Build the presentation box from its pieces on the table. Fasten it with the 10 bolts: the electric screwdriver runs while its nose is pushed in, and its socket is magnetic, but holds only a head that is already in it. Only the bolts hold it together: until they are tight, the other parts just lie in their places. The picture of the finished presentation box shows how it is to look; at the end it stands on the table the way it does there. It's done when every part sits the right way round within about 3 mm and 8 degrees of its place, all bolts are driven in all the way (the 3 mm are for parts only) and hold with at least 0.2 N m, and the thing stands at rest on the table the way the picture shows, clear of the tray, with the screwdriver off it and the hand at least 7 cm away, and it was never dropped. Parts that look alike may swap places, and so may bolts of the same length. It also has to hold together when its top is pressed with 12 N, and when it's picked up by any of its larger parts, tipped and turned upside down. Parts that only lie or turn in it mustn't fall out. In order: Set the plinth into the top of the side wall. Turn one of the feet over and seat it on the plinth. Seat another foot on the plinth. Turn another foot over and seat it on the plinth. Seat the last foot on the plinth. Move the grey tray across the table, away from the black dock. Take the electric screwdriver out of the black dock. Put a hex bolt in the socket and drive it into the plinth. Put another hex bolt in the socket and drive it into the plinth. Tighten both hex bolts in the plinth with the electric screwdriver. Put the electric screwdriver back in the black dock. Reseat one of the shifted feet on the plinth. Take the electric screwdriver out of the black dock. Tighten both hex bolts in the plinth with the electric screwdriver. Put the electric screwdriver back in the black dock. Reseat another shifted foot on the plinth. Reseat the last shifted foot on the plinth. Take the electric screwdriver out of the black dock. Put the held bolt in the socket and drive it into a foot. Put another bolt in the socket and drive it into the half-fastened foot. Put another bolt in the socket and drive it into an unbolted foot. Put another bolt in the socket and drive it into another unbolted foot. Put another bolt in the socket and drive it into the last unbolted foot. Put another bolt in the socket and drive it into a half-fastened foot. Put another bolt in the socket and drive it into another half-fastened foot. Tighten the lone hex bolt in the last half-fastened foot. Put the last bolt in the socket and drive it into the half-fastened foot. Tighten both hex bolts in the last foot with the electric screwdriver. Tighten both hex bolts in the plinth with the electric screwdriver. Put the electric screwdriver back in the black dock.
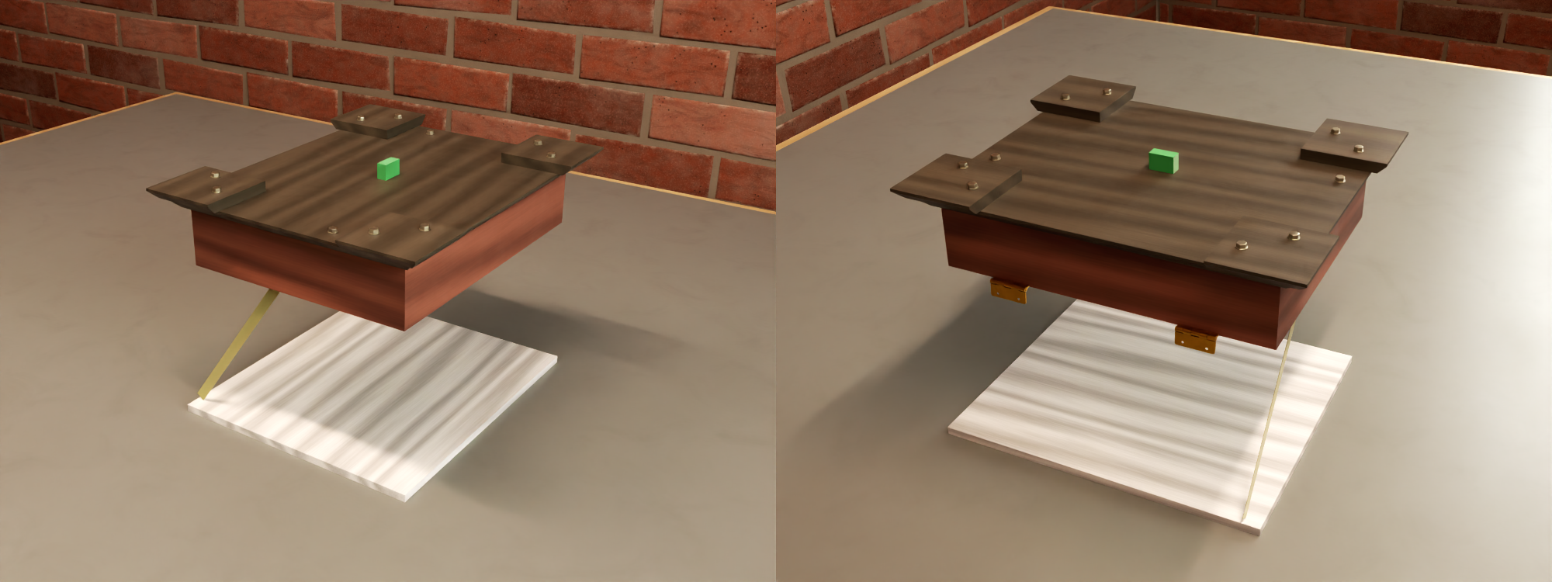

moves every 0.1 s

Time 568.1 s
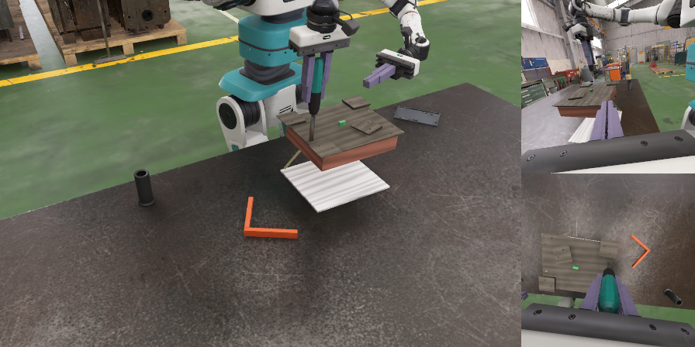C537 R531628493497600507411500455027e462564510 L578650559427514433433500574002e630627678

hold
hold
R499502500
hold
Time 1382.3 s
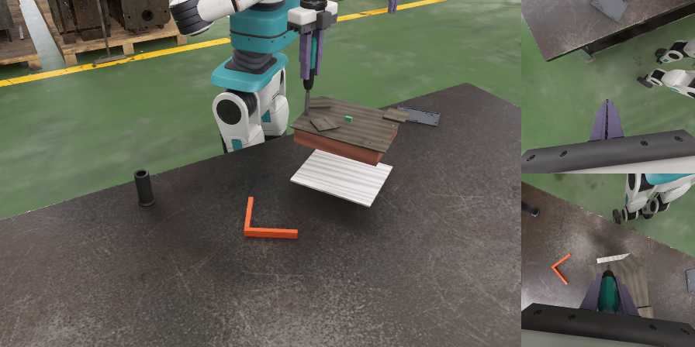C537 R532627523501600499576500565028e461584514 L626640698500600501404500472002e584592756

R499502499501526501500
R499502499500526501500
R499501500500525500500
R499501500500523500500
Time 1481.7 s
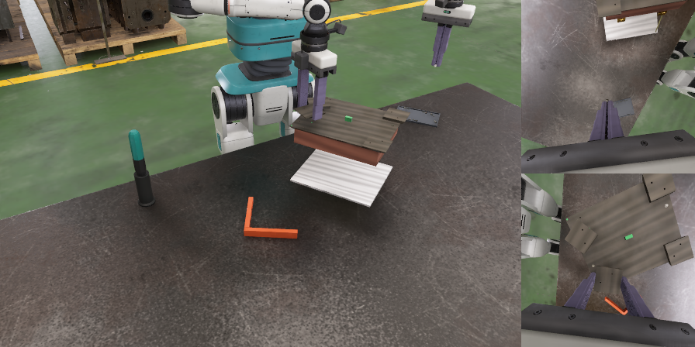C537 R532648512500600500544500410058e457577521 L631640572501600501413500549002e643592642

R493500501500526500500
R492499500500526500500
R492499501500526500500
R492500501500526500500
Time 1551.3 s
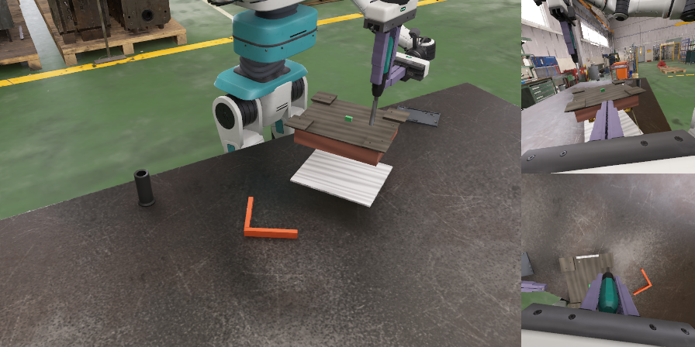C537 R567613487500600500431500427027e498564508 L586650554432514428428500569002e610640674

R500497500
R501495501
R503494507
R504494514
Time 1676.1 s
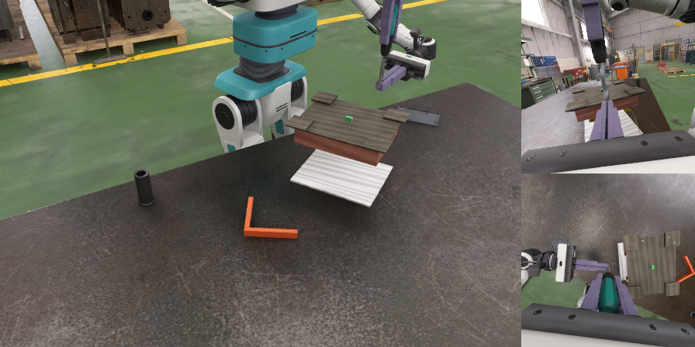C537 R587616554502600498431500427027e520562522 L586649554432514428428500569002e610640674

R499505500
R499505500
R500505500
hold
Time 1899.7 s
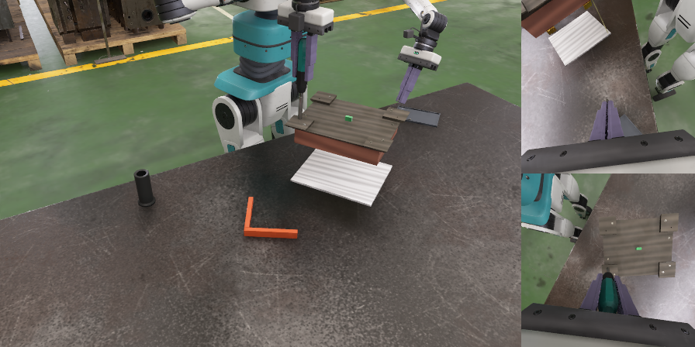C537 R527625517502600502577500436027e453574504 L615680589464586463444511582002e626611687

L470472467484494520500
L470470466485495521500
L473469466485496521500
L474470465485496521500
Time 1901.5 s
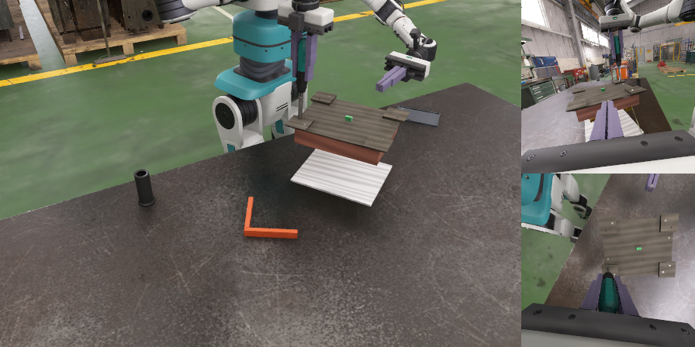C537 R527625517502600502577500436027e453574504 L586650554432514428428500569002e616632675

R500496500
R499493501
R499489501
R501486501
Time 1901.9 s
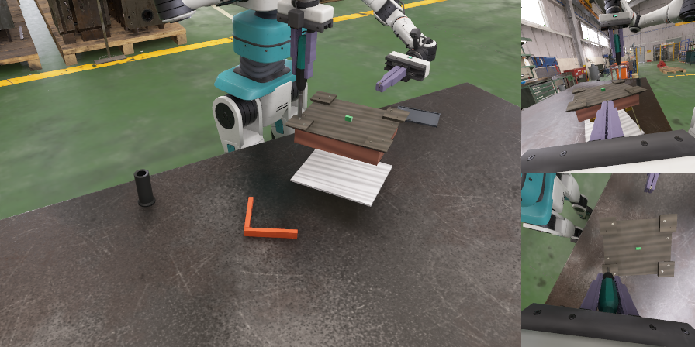C537 R526623517502600502577500436027e453573504 L586650554432514428428500569002e616632675

R505486503500503500500
R509486506500507500500
R518489513500514500500
R528492518500521500500e530485498
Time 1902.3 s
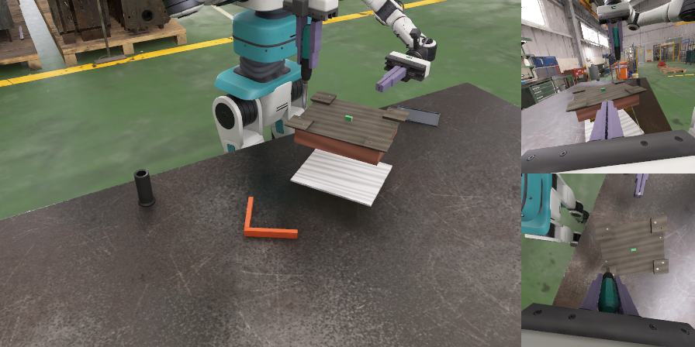C537 R531617520502600502569500427027e459570504 L586650554432514428428500569002e616632675

R534493521500526500500
R537492523500530500500
R539494525500532500500
R541496525499532500500
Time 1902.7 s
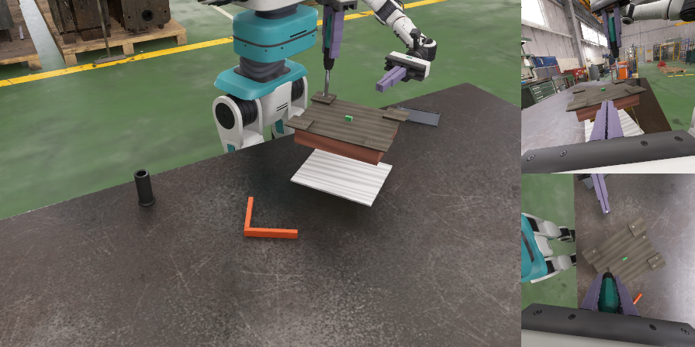C537 R547615530501600501531500405027e477563504 L586650554432514428428500569002e616632675

R542496525499532499500
R541496526500532499500e541483515
R541494526500532499500
R541493525500532499500
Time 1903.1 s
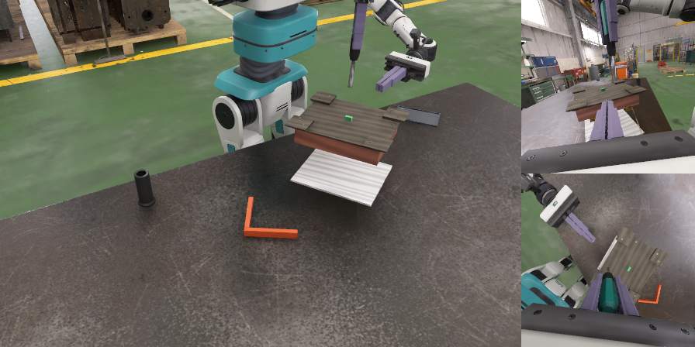C537 R565613541501600499483500402027e497556511 L586650554432514428428500569002e616632675

R540493526500531499500
R537494525499530498500
R530498522499526498500
R523502517500520499500
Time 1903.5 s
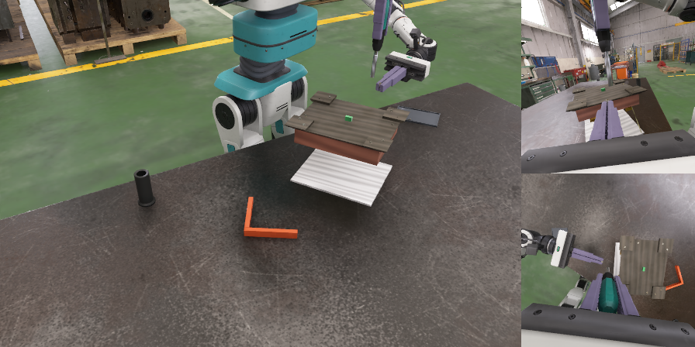C537 R581611552502600498442499419027e513551522 L587650554432514428428500569002e616632675

R514504509500513499500 L500500500
R507504503500507499500
R503501501
hold
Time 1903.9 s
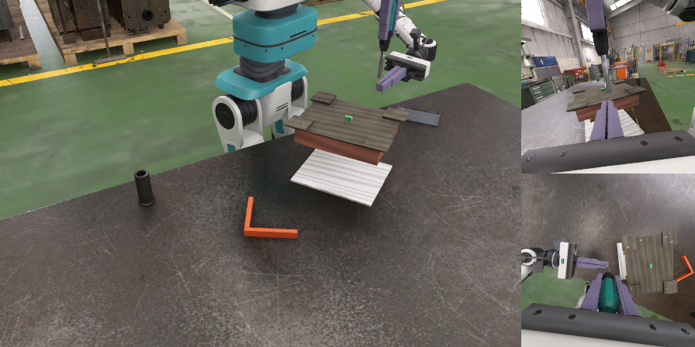C537 R585613555502600498431500427027e517552524 L587650554432514428428500569002e616632675

hold
hold
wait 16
R500501499
R502504499
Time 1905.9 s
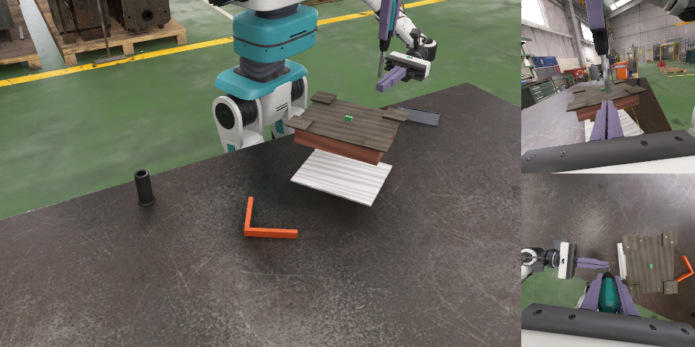C537 R586613555502600498432500427027e517552524 L587650554432514428428500569002e616632675

R503506498
R503508498
R502508499
R501506499
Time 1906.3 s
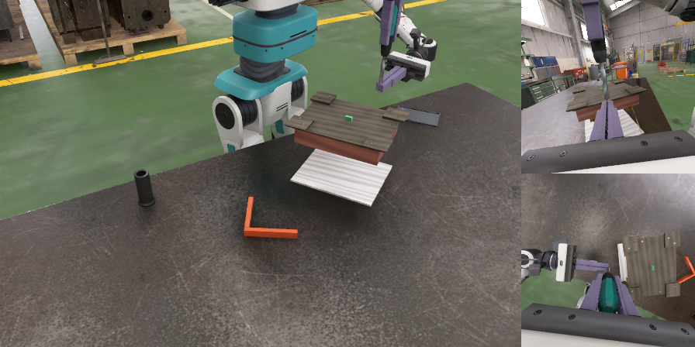C537 R587617554502600498432500427027e518553524 L587650554432514428428500569002e616632675

R501504499
R501505499
R500505500
R500505500
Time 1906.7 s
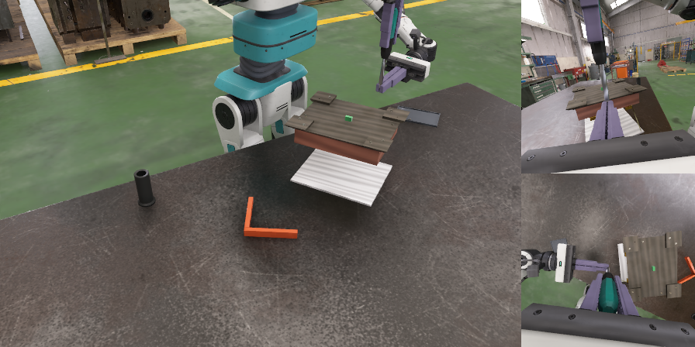C537 R587618554502600498432500427027e518554524 L587651554432515428428500569002e616632675

hold
hold
hold
L500497500
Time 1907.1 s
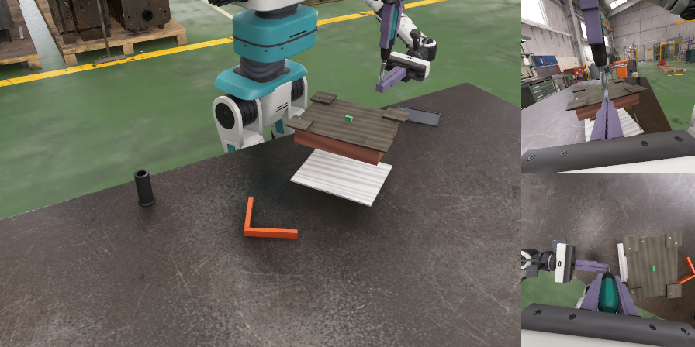C537 R587618554502600498432500427027e518554524 L587651554432515428428500569001e617632675

R500501500
R500499500
R499498500
R499498500
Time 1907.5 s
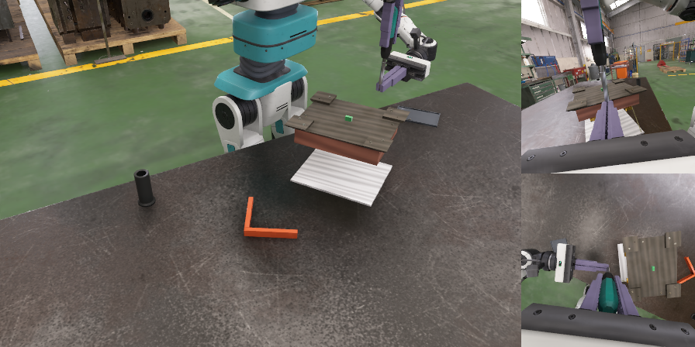C537 R587617554502600498432500427027e518554524 L587650554432514428428500569002e617632675

hold
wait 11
L500500500500500500514
L500500500500500500511
hold
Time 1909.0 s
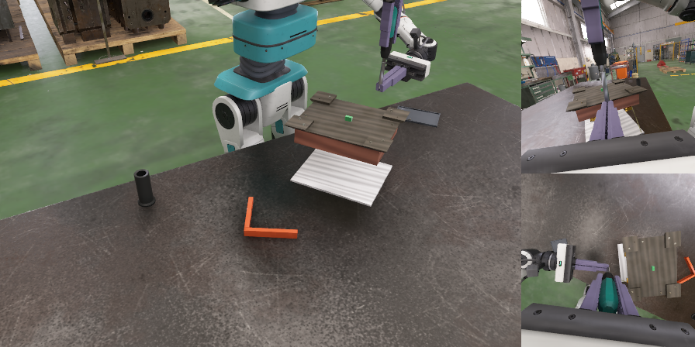C537 R587617554502600498432500427027e517554524 L587650554432514428428500569002e617632675

hold
hold
hold
R500498501 L500500501
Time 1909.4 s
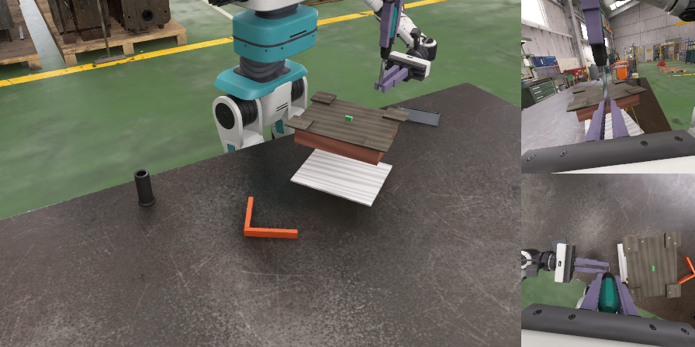C537 R587618554502600498432500427027e518554524 L587650554432514428428500569013e617632675

R500495501 L501500502
R500493500 L504501504501500499500
R500491500500499500500 L507503508503500497500
R498490500500495501500 L510507512508500494496
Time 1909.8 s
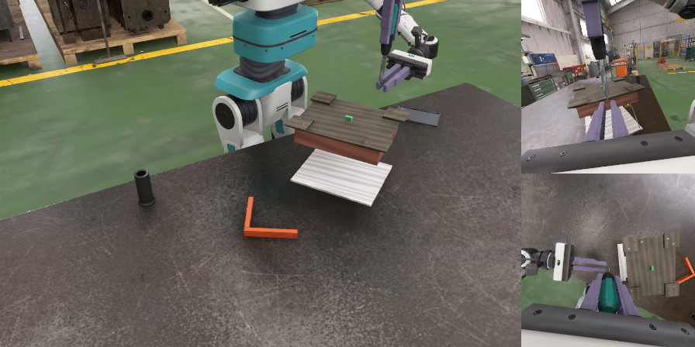C537 R587615554502600498433500426027e517553524 L589651557432519429428500569013e617630677

R495490500500488501500 L514514515514501489500
R492493499500478500500 L518521518519501485500
R487497497500467501500 L520527522523500481500
R484500497500459502500 L523530524525499479500
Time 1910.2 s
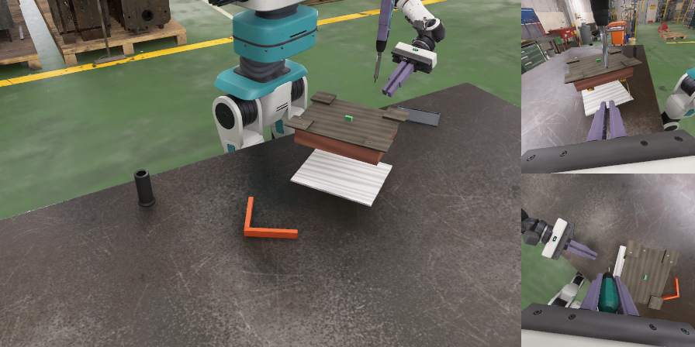C537 R582613553501600498467499405027e515554522 L597661565441555441427497569007e624618679

R483501497500454501500e489505489 L526529525526499479500
R482502497500452501500 L527528526526499479500
R482502497500452501500 L527527527526499479500
R482502497500452502500 L527527528526499478500
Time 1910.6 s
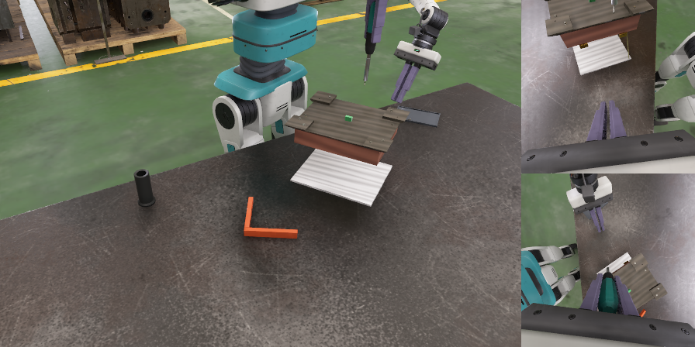C537 R575614552501600499539498408027e510557517 L609674577466589469425494566007e629608674

R483501497500452502500 L528526529526499478500
R483501497500452502500 L529524530526499478500
R482501497500452502500 L529523530526499478500
R482500497500452501500e488507491 L528522529525499478500
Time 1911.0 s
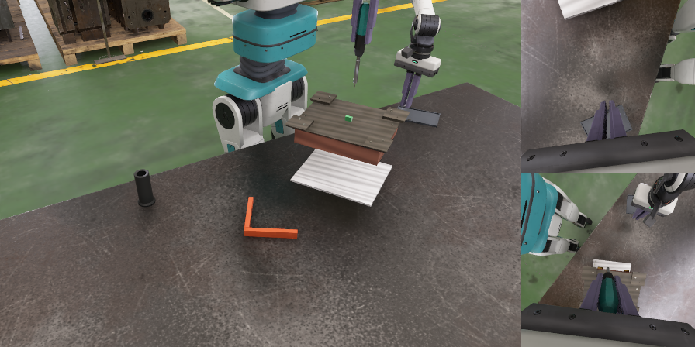C537 R567615550500600499591500458027e506562513 L622684590498600506422495562007e630604662

R481501496501452501500 L527522528525499478500
R481501496501452502500e484499493 L525520525523500480500
R482501497501452502500 L520518521519500483500
R483500498500452501500e488504494 L514515515513500487500
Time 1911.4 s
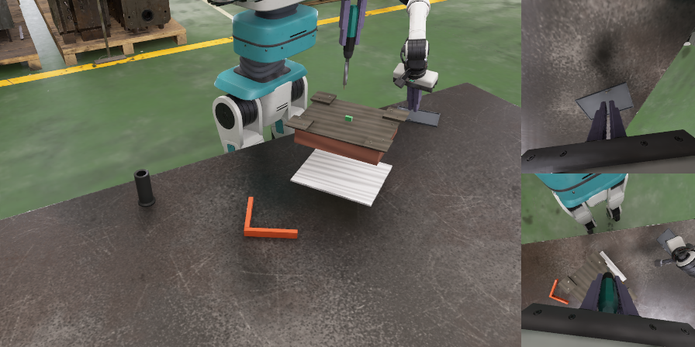C537 R559615549499600499595501530027e499563509 L632692600525590536420499560007e627606647

R483501497500452501500e485500495 L507511508508500493500
R483501496501452501500e484498495 L502506504504500497500
R483501496501452502500
R483501496501452501500e487505495
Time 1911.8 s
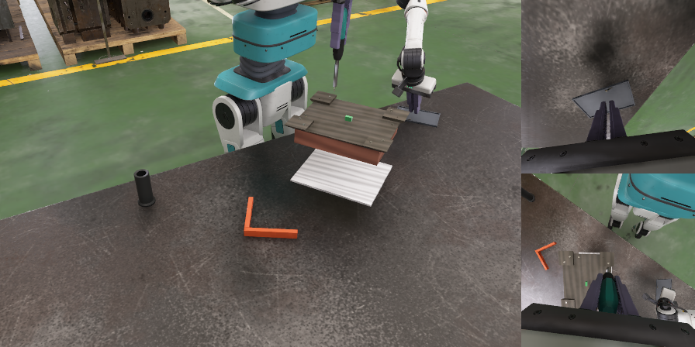C537 R551616548498600499550502587027e493565507 L634694602530586541420499560007e625608643

R484503496501452501500e484499496
R485504497501456501500
R487505498501464501500 L500500500
R491505498501474501500e493506497
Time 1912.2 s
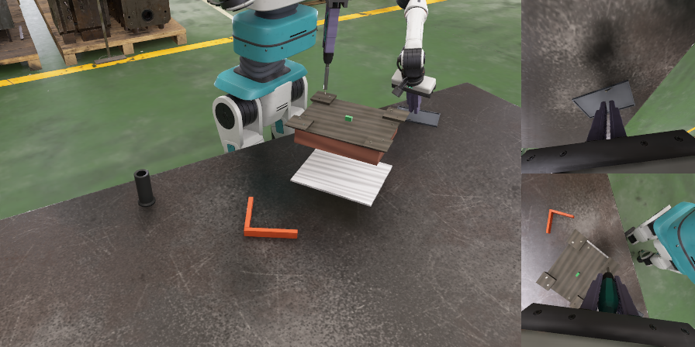C537 R545618546497600500491500600027e487567505 L633695602530587540420499560007e625608643

R495505499500485501500
R497504500500493500500
hold
hold
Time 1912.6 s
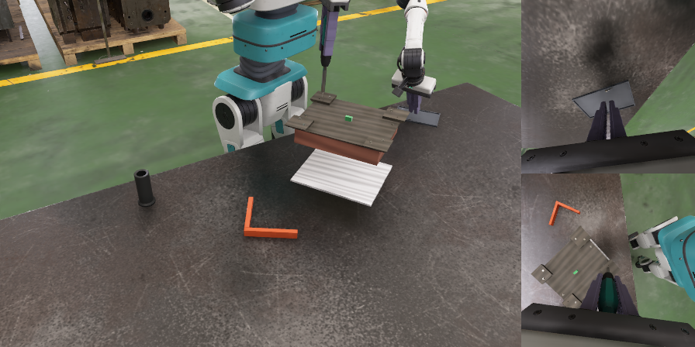C537 R544620546497600500481500598027e485568504 L633695602530587540420499560007e625608643

R500499501500500500500
hold
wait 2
R500500500
R500501500
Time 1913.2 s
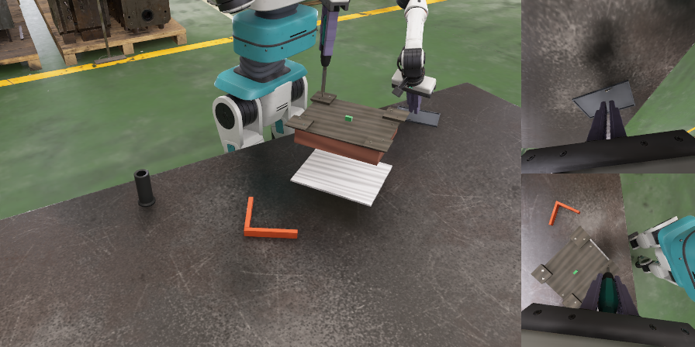C537 R544620546497600500481500598027e485568504 L633695602530587540420499560007e625608643

R500502500
R500502500
R500502500
R500501500
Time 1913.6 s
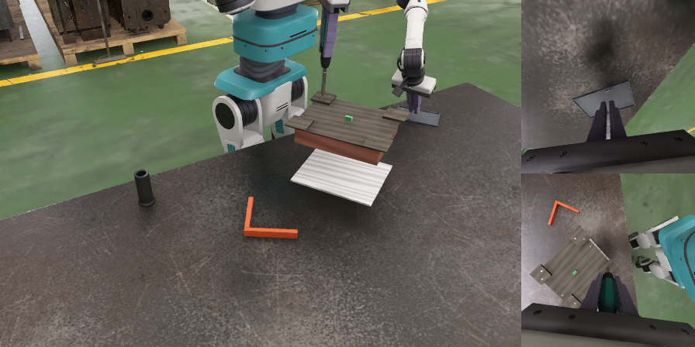C537 R544621546497600500481500598027e485569504 L633695602530587540420499560007e625608643

R500501500
hold
hold
hold
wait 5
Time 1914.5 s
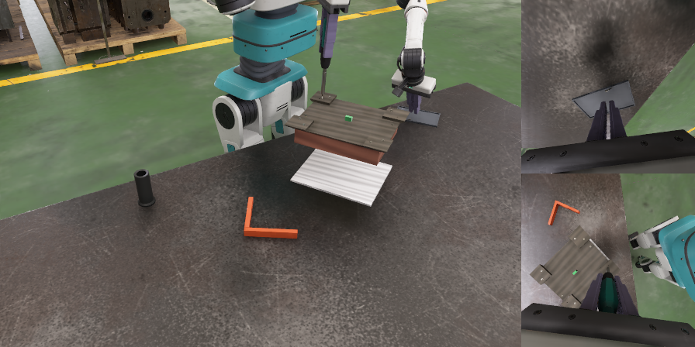C537 R544622546497600500481500598027e485569504 L633695602530587540420499560007e625608643

hold
hold
hold
hold
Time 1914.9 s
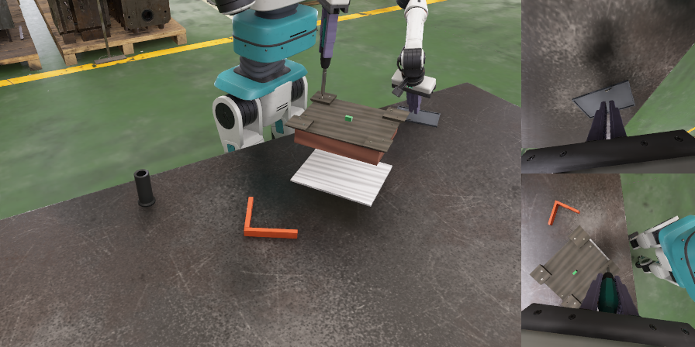C537 R544622546497600500481500598027e485569504 L633695602530587540420499560007e625608643

hold
hold
hold
hold
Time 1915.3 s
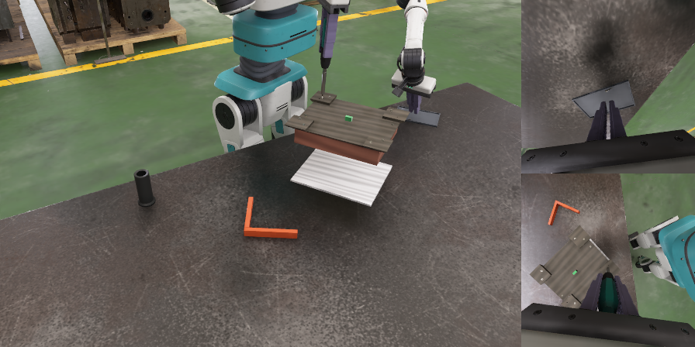C537 R544622546497600500481500598027e485569504 L633695602530587540420499560007e625608643

hold
hold
hold
hold
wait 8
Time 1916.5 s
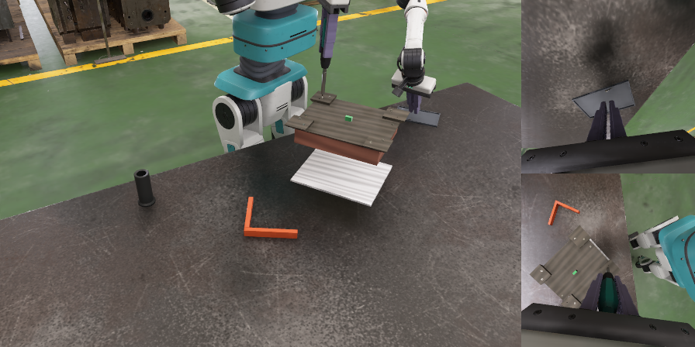C537 R544622546497600500481500598027e485569504 L633695602530587540420499560007e625608643

hold
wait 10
L499498500499498499500
L499496499498496499500
L498496499495492498500
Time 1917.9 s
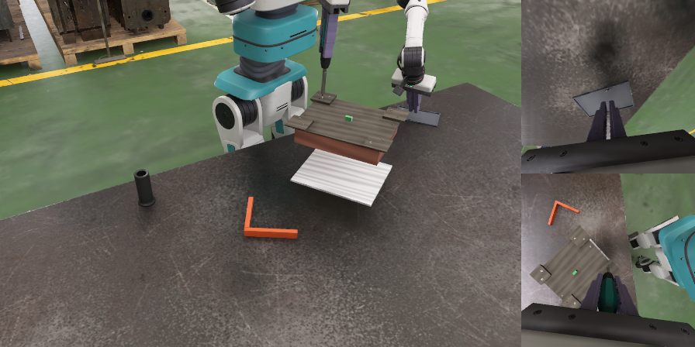C537 R544622546497600500481500598027e485569504 L633693601529587540417502556007e626608643

L497497499492487497500
L497499499490482496500
L496500499489478496500
L495501499488477496500
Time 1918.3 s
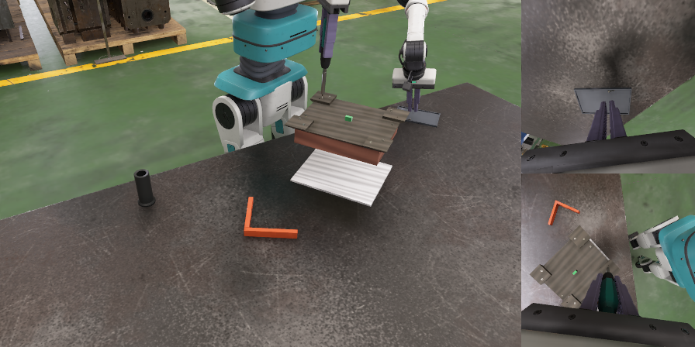C537 R544622546497600500481500598027e485569504 L631693601524591533405514529007e627608648

L495501500488477496500
L495500499489476497500
L494500498489476498500
L495501499490476498500
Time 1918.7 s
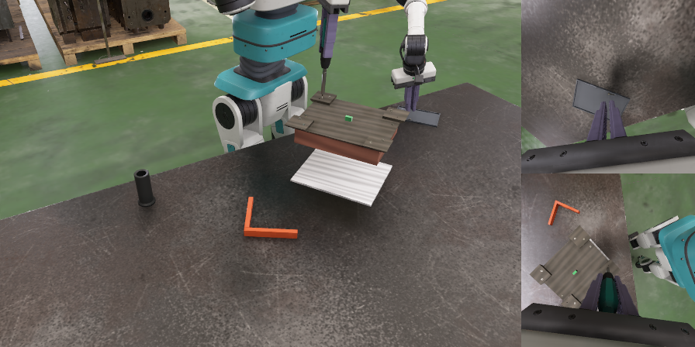C537 R544622546497600500481500598027e485569504 L629693601518595524403521490007e628610655

L496501500490476498500
L495501499490475499500
L495501499491475500500
L495501499492475500500
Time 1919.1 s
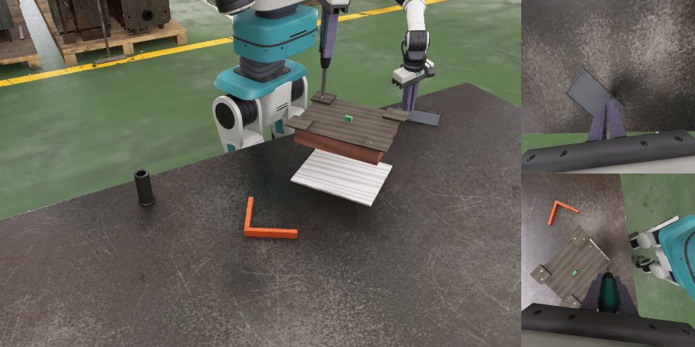C537 R544622546497600500481500598027e485569504 L627694600511598516414518451007e628612662

L495500499492475500500
L495500499492475501500e500500514
L495500499492475502500
L495500499493475502500
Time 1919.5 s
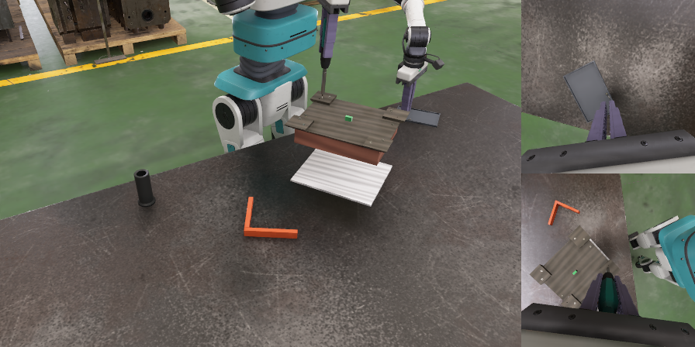C537 R544622546497600500481500598027e485569504 L625693600505600507440509421007e628612667

L495501500494476503500
L496502499494480503500
L497505499496484502500
L498505499498490501500
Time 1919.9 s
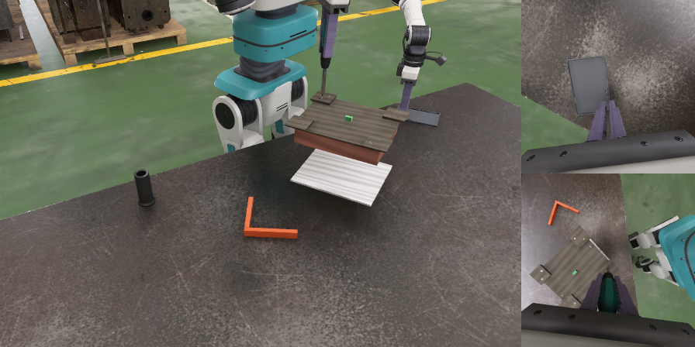C537 R544622546497600500481500598027e485569504 L623695599501600501464501407007e627614672

L499505500499495501500
L500503500
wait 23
R500499500
hold
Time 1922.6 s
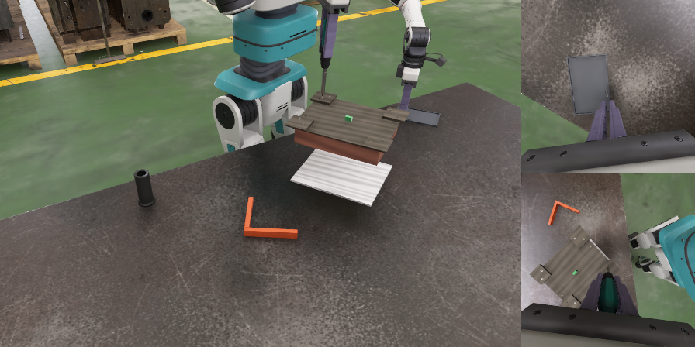C537 R544622546497600500481500598027e485569504 L623696599500600500467500406007e627615673

R498498500
R496498500
R495498500
R496499500
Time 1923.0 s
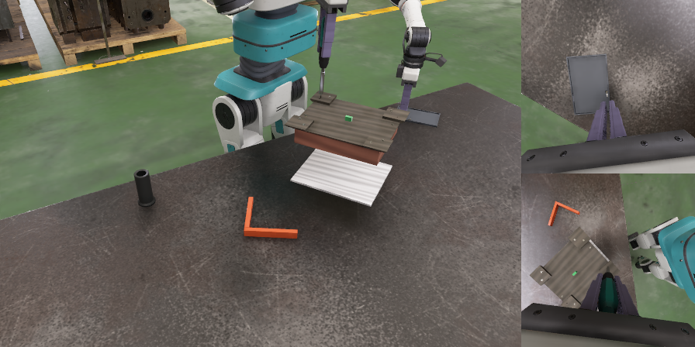C537 R542621546497600500481500598027e484569504 L623696599500600500467500406007e627615673

R498499500
hold
hold
R500501500
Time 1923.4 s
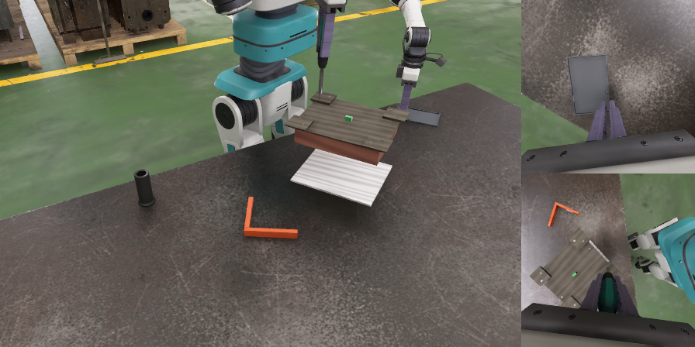C537 R542621546497600500481500598027e484569504 L623696599500600500467500406007e627615673

R499502500
R499502500
R500501500
hold
